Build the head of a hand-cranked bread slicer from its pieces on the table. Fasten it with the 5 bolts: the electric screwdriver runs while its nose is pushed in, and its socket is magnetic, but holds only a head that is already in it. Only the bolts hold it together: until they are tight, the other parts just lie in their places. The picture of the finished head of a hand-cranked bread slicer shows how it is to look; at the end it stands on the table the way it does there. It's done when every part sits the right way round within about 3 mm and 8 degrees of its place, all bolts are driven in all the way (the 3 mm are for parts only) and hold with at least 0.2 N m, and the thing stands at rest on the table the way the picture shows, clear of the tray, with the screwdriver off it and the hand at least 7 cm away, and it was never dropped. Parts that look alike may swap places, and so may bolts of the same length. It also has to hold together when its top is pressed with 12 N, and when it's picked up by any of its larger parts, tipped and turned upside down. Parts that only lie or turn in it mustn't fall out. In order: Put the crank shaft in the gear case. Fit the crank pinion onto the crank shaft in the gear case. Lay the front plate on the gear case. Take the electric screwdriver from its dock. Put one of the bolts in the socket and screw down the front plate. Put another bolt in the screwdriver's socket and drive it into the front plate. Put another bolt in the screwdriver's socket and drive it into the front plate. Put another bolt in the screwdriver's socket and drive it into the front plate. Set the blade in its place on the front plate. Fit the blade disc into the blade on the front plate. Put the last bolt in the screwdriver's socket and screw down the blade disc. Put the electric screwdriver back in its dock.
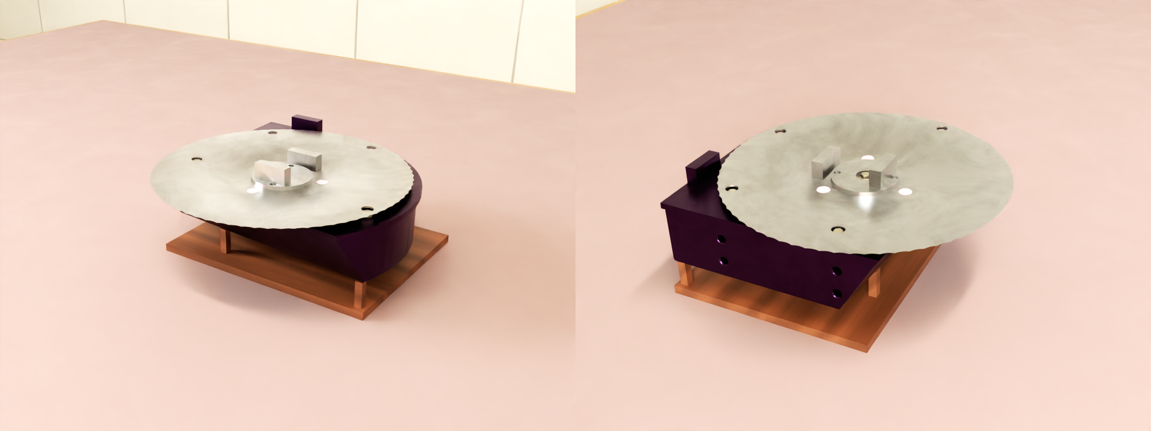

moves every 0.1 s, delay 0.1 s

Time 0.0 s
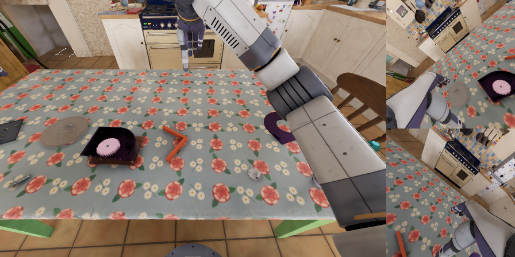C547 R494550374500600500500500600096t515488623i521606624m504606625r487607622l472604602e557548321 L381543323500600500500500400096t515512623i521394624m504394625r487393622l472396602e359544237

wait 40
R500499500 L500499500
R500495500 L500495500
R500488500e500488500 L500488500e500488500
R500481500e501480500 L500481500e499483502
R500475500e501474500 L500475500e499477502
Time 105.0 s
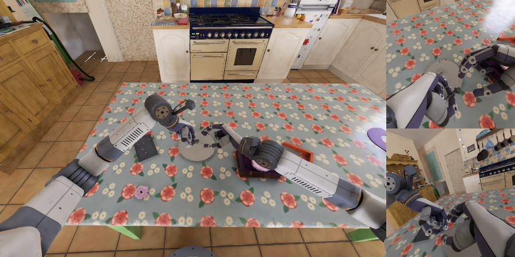C547 R513614343413549506492475596038t515520624i524573625m506573625r490540566l478539560e621600265 L499624342535579450474457414000t520463606i520442607m506455562r490457556l478458551e414605296

hold
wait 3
R497502501500499500500t500502500i500499500m500499500
R490505502499498500500t500509498i500495499m500496499r500500499l501500499
R485507502498497500500t501515497i499492499m500493498r500500497l501500497
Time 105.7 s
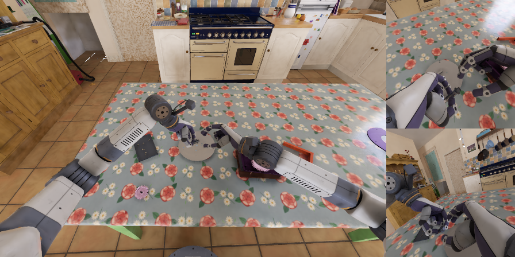C547 R512614343413549505491475596037t515521624i524573625m506573625r490540566l478539560e621600266 L499624342535579450474457414000t520463606i520442607m506455562r490457556l478458551e414605297

R487507501t502521495i499489498m500490497
R489506500t502518495i499491498m499491498r500500497l501500497
R491505500500499500500t501513496i499492498m499492498r500500497l501500498
R491505500t498485505i501505502m500504503r500500502l500500502
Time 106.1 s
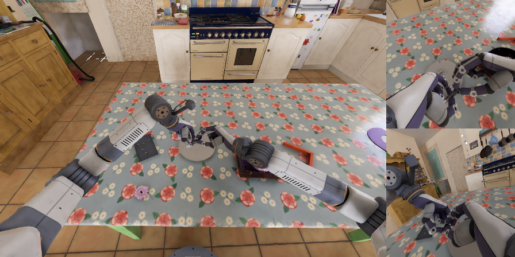C547 R506617343413549502489476597004t517542619i523561623m506562622r490540563l479539556e617603269 L499624342535579450474456414000t520463606i520442607m506455562r490457556l478458551e414605296

R492506500t497478506r500501503l500500502
R492506499t497475506i501507502m501507503l500499502
Rr500500502l500500502
R499500500t500499500i500501500m500501500
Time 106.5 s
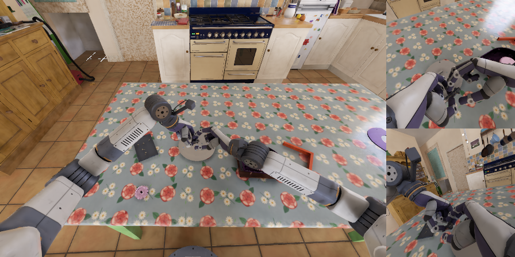C547 R503619343413549501488477596030t514522625i524567625m506567625r490541565l479539558e615605270 L499624342535579450474456414000t520463606i520442607m506455562r490457556l478458551e414605296

Rt501505499
Rt501506499i500499500
Rt500504500
Rt500505500i500495500m500496500
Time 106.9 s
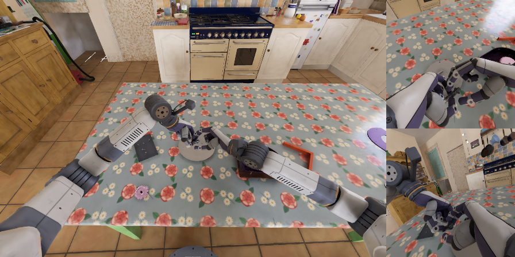C547 R503619343413549501488477596028t515525624i523568625m506567625r490540566l479539560e615606270 L499624342535579450474456414000t520463606i520442607m506455562r490457556l478458551e414605296

Rt500505500i500495500
Rt500501500i500499500m500501500
Rt500506498i500498499m500498499r500500499l500500499
Rt501510498i500496499m500496499r500500497l500500497
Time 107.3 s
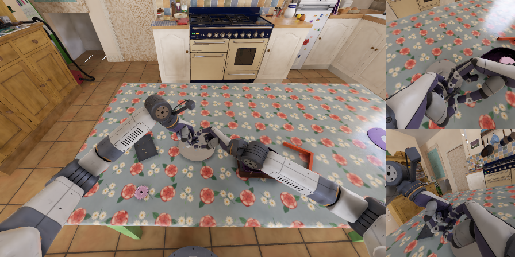C547 R503619343413549501488477596021t515529624i524564625m506565625r490540566l479539560e615606270 L499624342535579450474456414000t520463606i520442607m506455562r490457556l478458551e414605296

Rt501515496i499493498m500493498l501500497
Rt501511497r500500497
Ri499496499m500496499r500500497l501501498 Lt501490495
Rt499493502i501504501m500503502r500500503l500500503
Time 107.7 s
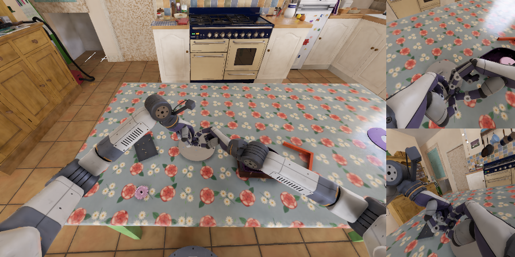C547 R503619343413549501488477596006t516539622i523559624m506560623r490540563l479539557e614606270 L499624342535579450474457414000t520463606i520442607m506455562r490457556l478458551e414605296

Rt500498501i500501501m500501501r500500503l500500503
Rt500504499i500498500m500499500r500501500l500500501
Rt501511496i499494498m500495498r500500497l500500497
Rt501510497l501500497
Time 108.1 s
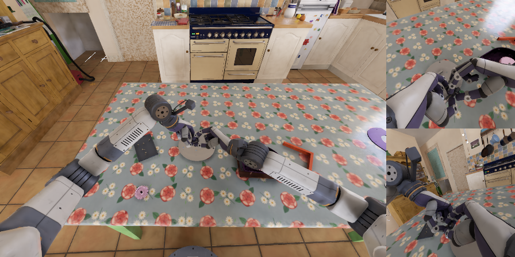C547 R503619343413549501488477596007t516537623i523559625m506560624r490540564l479540558e615606270 L499624342535579450474456414000t520463606i520442607m506455562r490457556l478458551e414605296

Ri499495499r500500497l501500498
Ri500496499r500500497l500501498
Rl500500498
Rt501509497m500496499r499500497l500500498
Rl500501498
Rr500501498l500501498
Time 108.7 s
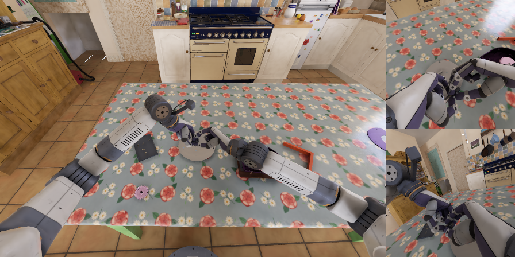C547 R503619343413549501488477596005t516539623i524558624m506559624r491540559l479540554e614606270 L499624342535579450474456414000t520463606i520442607m506455562r490457556l478458551e414605296

Rl500501498
Ri499496499m499495498r500501499
Rr499501499l500501499
hold
Rr500502499
Rm500496499
Rt501510497 Lt500493497i500509495
Lt500498499i500503499
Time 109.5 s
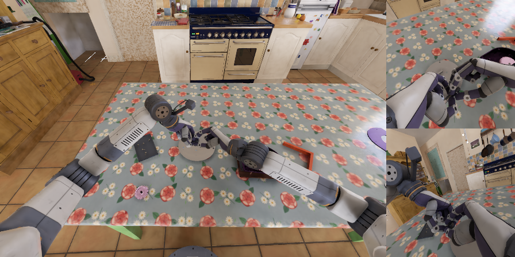C547 R503619343413549501488477596004t516539623i524557624m506558624r490543556l478542551e614606270 L499624342535579450474456414000t520463606i520442607m506455562r490457556l478458551e414605296

Rm500496498 Lt500501500i500499500
Ri499495499m500495498 Lt500504501i500497500
Lt500505501i500495499m500500501
Lt498508500i499494500m500501505r500501502l500501501
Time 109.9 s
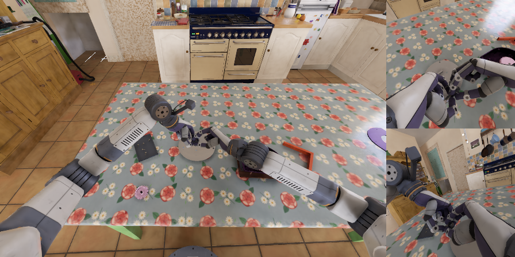C547 R503619343413549501488477596004t516539623i524557625m506558624r490543556l478542551e615606270 L499624342535579450474456414002t520465606i520440608m506455562r490457556l478458551e414605296

Ri499495498m500494498 Lt498505500m500501506r500502506l501502505
Li498498501m500500506r500502504l500502504
Lm500500506r500503504l500500504
Rt500510497 Lt499500500m500500505r500501505l500501504
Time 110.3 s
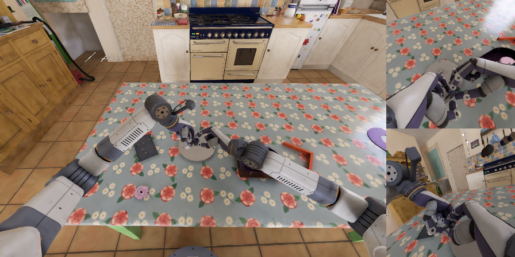C547 R503619343413549501488477596003t516539623i523557625m506558625r490543556l478542551e615606270 L499624342535579450474457414011t518471606i519434608m506456568r490459560l479460555e414605296

L499499501m500501504l501501504
L497493504
L494487508
Rm500494497 L492484511m500500501r500500501
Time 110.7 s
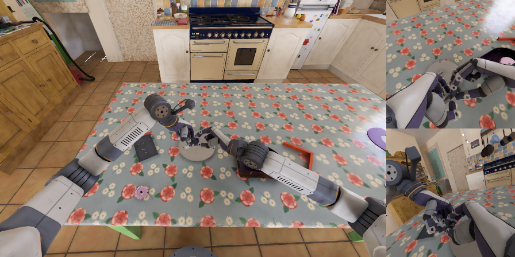C547 R503619343413549501488477596003t516539623i523557625m506558625r490543556l478542551e615606270 L498623343535579450474456414011t517471606i518435608m506457573r490460565l479461559e414604297

L492485511
L494487508
L495489506
L497494503
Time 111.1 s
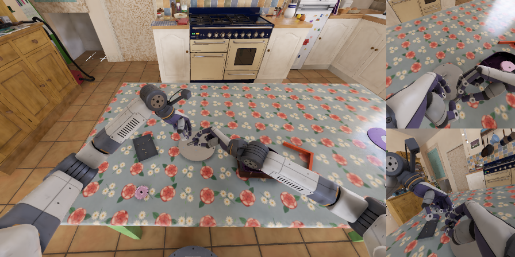C547 R503619343413549501488477596003t516539623i523557625m506557625r490543556l478542551e615606270 L495617347535579450474457414011t517471606i518435608m506457574r490460566l479461559e414601299

hold
hold
Ri499496499
hold
hold
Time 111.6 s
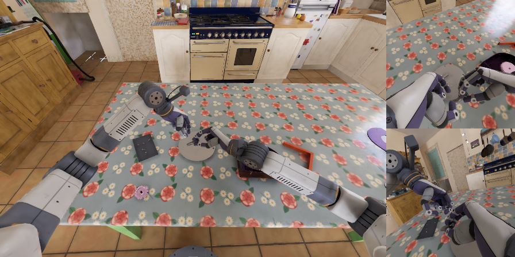C547 R503619343413549501488477596003t516539623i523557625m506557625r490543556l478542551e615606270 L494615347535579450474457414011t517471606i518435608m506457574r490460566l479461559e414600300

hold
hold
hold
hold
hold
hold
hold
hold
hold
hold
hold
hold
hold
hold
hold
hold
hold
hold
hold
hold
hold
hold
hold
hold
hold
hold
hold
Rm500494497
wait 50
L497499500
L488495499502500501500
L476491498504499503500
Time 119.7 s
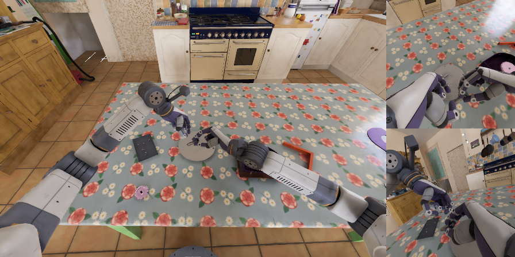C547 R503619343413549501488477596003t516539623i523557625m506557625r490543556l478542551e614606270 L494615347535579450474457414011t517471606i518435608m506457574r490460566l479461559e413600300

Rm500493496 L463486498506498505500
L455482498508497505500
L450481499508498506500
Rm500494497 L449481499508498506500
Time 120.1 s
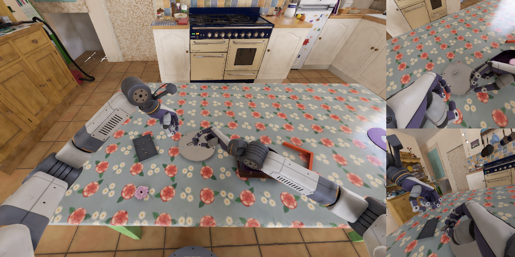C547 R503619343413549501488477596003t516539623i523557625m506557624r490543556l478542551e615606270 L480610347531585458479463410011t517471606i518435608m506457574r490460566l479461559e403597296

L449480499508498507500
L450481499508497507500
L453482499508497507500
L455484498507498507500
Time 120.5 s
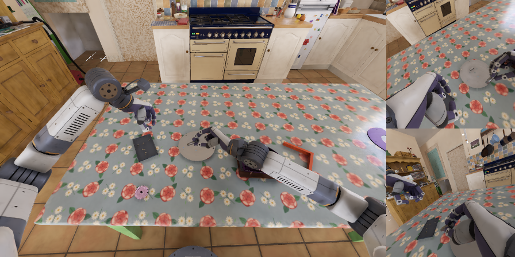C547 R503619343413549501488477596003t516539623i523557625m507558624r490543556l478542551e615606270 L458602347524592470486473405011t517471606i518435608m506457574r490460566l479461559e389591289

L452484498507498507500
L450484499508498506500
L449482499508498507500e472479471
L450481498507497507500
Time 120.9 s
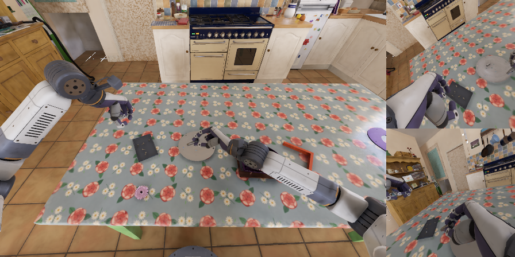C547 R503619343413549501488477596003t516539623i523557625m507558624r490543556l478542551e614606270 L438595347516597481491482402011t517471606i518435608m506457574r490460566l479461559e377584279

L450480498508497507500
L452482499508498507500
L456483499507498507500
L461485499505498506500
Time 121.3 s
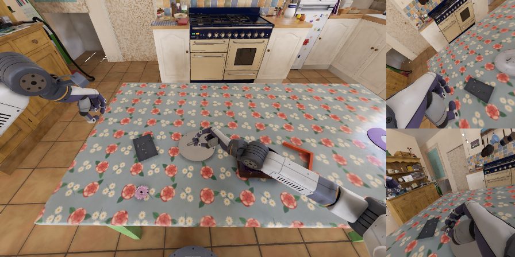C547 R503619343413549501488477596003t516539623i523557625m507558624r490543556l478542551e615606270 L416588347506600493496493400011t517471606i518435608m506457574r490460566l479461559e368575266

L472490499504498504500
L483494499503499503500
L493497500
hold
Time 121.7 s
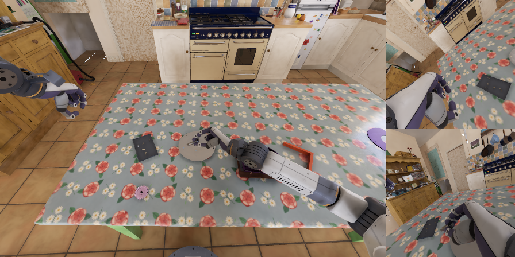C547 R503619343413549501488477596003t516539623i523557625m507558624r490543556l478542551e615606270 L403583346500600499499499400011t517471606i518435608m506457574r490460566l479461559e364570258

hold
hold
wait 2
B500495500
B500482500
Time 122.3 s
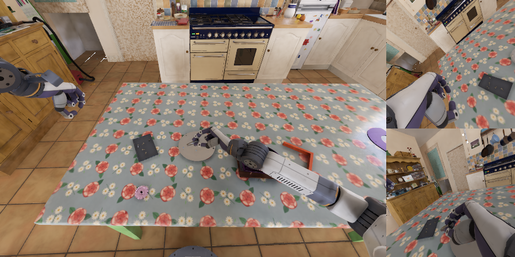C547 R503619343413549501488477596003t516539623i523557625m507558624r490543556l478542551e615606270 L403583346499600500499500400011t517471606i518435608m506457574r490460566l479461559e364570258

B500466500
B500454500
B500449500
Rt500511496 B499450500
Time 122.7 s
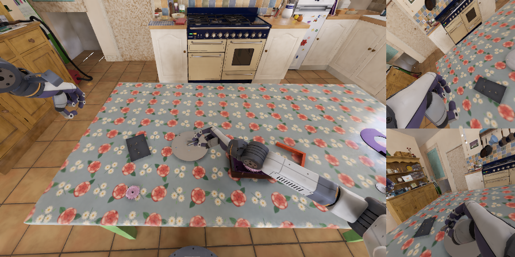C547 R504619343413549501488477596003t516539623i523557625m507558624r490543556l478542551e615606270 L403583347500600500499500400011t517471606i518435608m506457574r490460566l479461559e364570258

B499460500
L497501499 B500476500
hold
hold
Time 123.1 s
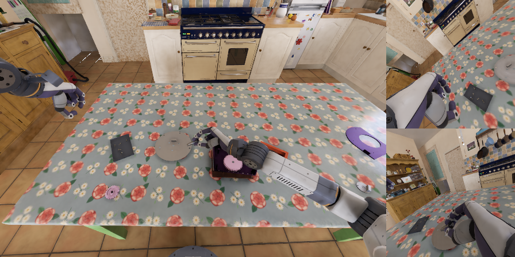C547 R503619343413549501488476596003t516539623i523557625m507558624r490543556l478542551e613606270 L402582346499600500499500400011t517471606i518435608m506457574r490460566l479461559e362570258

hold
hold
hold
hold
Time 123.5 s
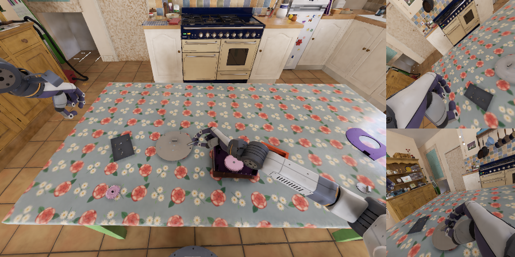C547 R504619343413549501488477596003t516539623i523557625m507558624r490543556l478542551e615606270 L403583346500600500499500400011t517471606i518435608m506457574r490460566l479461559e364570258

hold
hold
hold
hold
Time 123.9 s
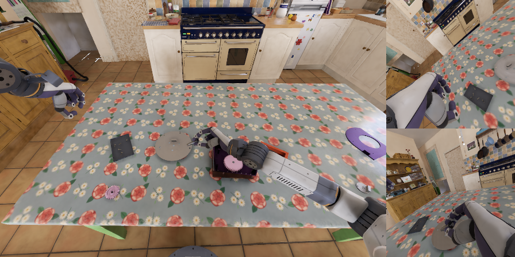C547 R503619343413549501488477596003t516539623i523557625m507558624r490543556l478542551e615606270 L403583346499600500499500400011t517471606i518435608m506457574r490460566l479461559e364570258

hold
hold
hold
hold
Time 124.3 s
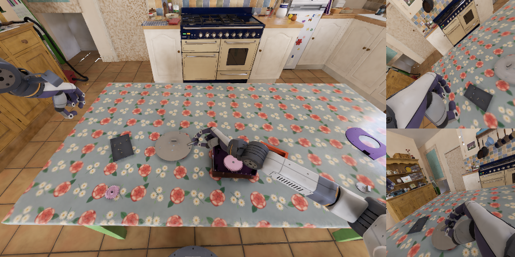C547 R503619343413549501488477596003t516539623i523557625m507558624r490543556l478542551e614606270 L403583346499600500499500400011t517471606i518435608m506457574r490460566l479461559e363570258

hold
Rt501511496
Ri499496499
hold
hold
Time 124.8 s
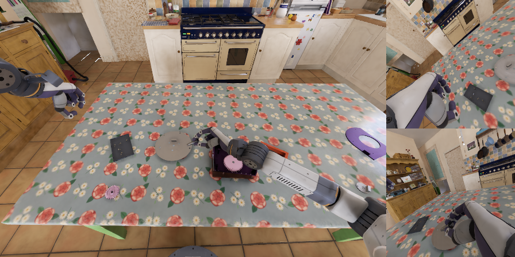C547 R503619343413549501488477596003t516539623i523557625m507558624r490543556l478542551e614606270 L403583346499600500499500400011t517471606i518435608m506457574r490460566l479461559e364570258

Ri499496498
hold
hold
hold
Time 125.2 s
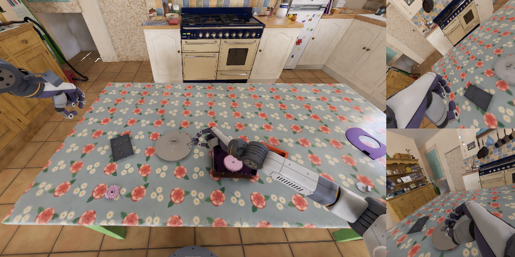C547 R503619343413549501488477596003t516539623i523557625m507558624r490543556l478542551e614606270 L403583346499600500499500400011t517471606i518435608m506457574r490460566l479461559e364570258

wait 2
Rt500510496
hold
R502494504505500500500
R504485510513499500500
R506476515522497501500
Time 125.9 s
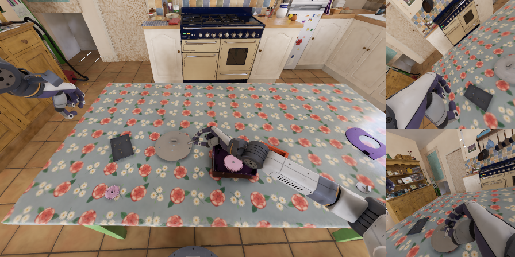C547 R504617344413549504488472595003t516540623i523557625m507558624r490543556l478542551e615606270 L403583346499600500499500400011t517471606i518435608m506457574r490460566l479461559e364570258

R506469515528495501500i499496499
R505466511531492500500
R504467505532489498500
R503472498531486496500
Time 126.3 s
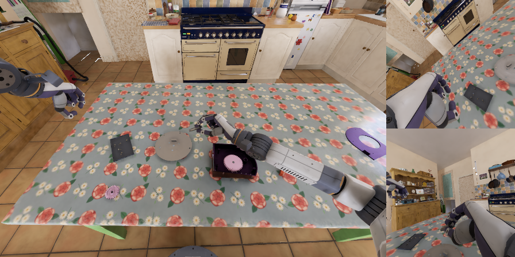C547 R506604350412545515480436574003t516540623i523557625m507558624r490543556l478542551e617599275 L403583346499600500499500400011t517471606i518435608m506457574r490460566l479461559e364570258

R503480492528484494500m499494497
R505488488526482492500
R507496484524480489500
R512506482522478485500
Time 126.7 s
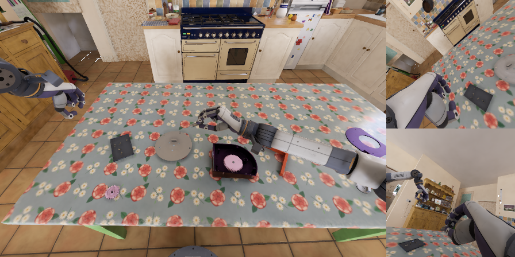C547 R508597346413548513459416535003t516540623i523557625m506558624r490543556l478542551e621582283 L403583346499600500499500400011t517471606i518435608m506457574r490460566l479461559e364570258

R516514482519478482500t499510496
R522520484516478479500
R527525486514479477500
R533527490511481475500
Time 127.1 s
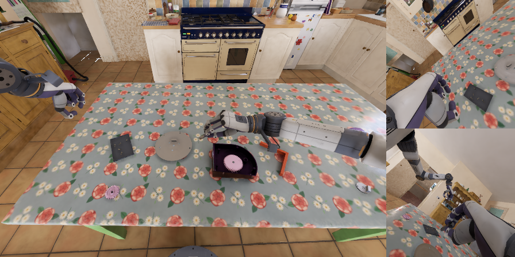C547 R516604339426567503433426496003t516540623i523557625m506558624r490543556l478542551e623568287 L403583346499600500499500400011t517471606i518435608m506457574r490460566l479461559e364570258

R538526493508484474500
R542522496506487474500
R544520497504489475500
R544517500503490476500
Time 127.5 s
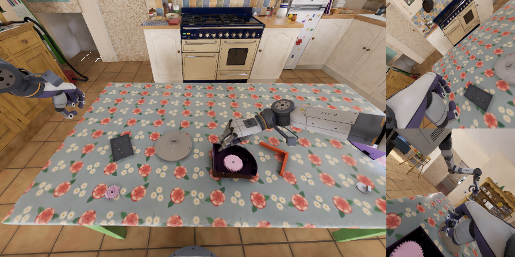C547 R534615336455589499415456471003t516540623i523557625m506558624r490543556l478542551e624557288 L403583346499600500499500400011t517471606i518435608m506457574r490460566l479461559e364570258

R544515503502492476500
R539514504501494478500
R535515504500496480500
R525517504500497486500
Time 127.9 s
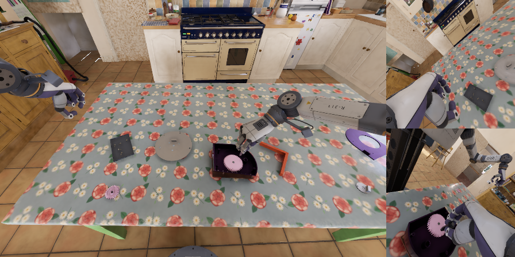C547 R553622336486599498409486461002t516540623i523557625m506558624r490543556l478542551e623550288 L403583346499600500499500400011t517471606i518435608m506457574r490460566l479461559e364570258

R511518503500499493500t499509497
R502514501
R499507500
hold
